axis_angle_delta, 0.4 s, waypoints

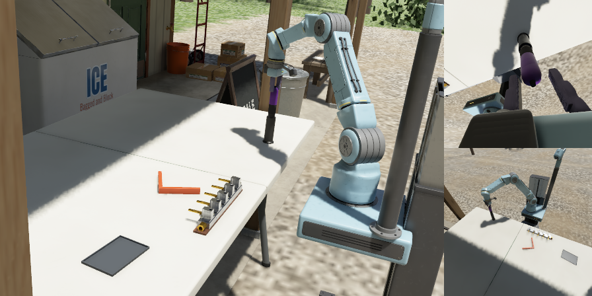R 465 -400 237, 0 0 -100, -20 -98 0, 47. Base. Camera -20 1524 720, 31 -88 -36, -93 -36 9

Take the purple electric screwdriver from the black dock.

position: 0.0 0.1 -1.9
base: 0.0 0.0 0.0
